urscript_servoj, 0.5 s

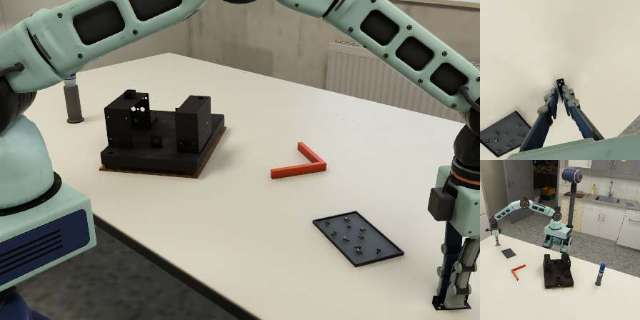R joints 45 60 -8 64 8 56 -11, 446 -482 25, 0 0 -100, -67 -74 0, 14. Torso joints 307. Base. Camera -203 -670 514, 66 62 -42, 69 -73 0
servoj([0.7889, 1.0483, -0.1326, 1.1242, 0.1401, 0.9807, -0.1936])
rq_move(230)
set_torso([0.307])
set_base([0.000, 0.000, 0.0000])

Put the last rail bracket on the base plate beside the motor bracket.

servoj([0.7892, 1.0560, -0.1323, 1.1198, 0.1403, 0.9766, -0.1932])
rq_move(255)
